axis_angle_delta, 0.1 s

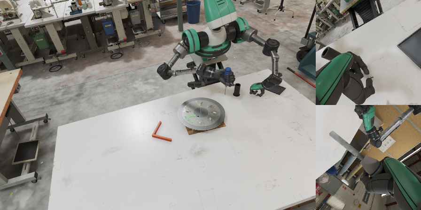R 629 -144 243, 98 17 -7, -18 98 -13, 0, tips 35 64 103, 20 37 69, 5 36 69, -9 32 65, -21 30 62. L 542 106 5, 0 0 -100, 91 41 0, 2, tips 17 -34 107, 18 -59 108, 7 -43 75, -10 -40 66, -21 -39 60. Base. Camera 1561 -770 1064, -75 12 -66, 26 96 -13

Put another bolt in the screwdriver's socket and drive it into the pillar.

right position: 0.0 0.0 0.1; rotation: -0.16 0.99 -0.04 0.3; thumb: -0.1 0.2 -0.1; index: 0.0 0.7 -1.2; middle: 0.0 0.7 -1.1; ring: 0.0 0.9 -1.3; little: -0.1 0.9 -1.4
left position: -0.2 0.3 -0.6; rotation: 0.01 0.04 1.00 0.5; gripper: 0.2; thumb: 0.0 0.0 0.0; index: 0.0 0.0 0.0; middle: 0.0 0.0 0.0; ring: 0.0 0.0 0.0; little: 0.0 0.0 0.0
